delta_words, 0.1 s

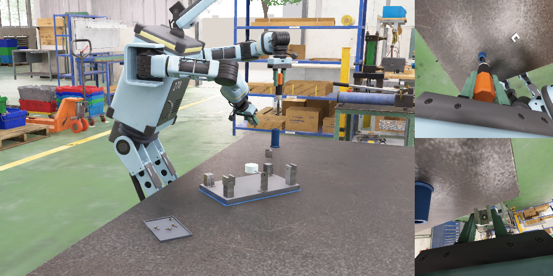R 236 450 2333, 48 70 52, -73 0 68, 31. L 341 242 2213, 0 100 -1, -86 0 -51, 30. Base. Camera 558, 0 22 97, 100 0 0

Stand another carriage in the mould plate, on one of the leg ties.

R up 27 close 30 L up 1 close 30 B500500500
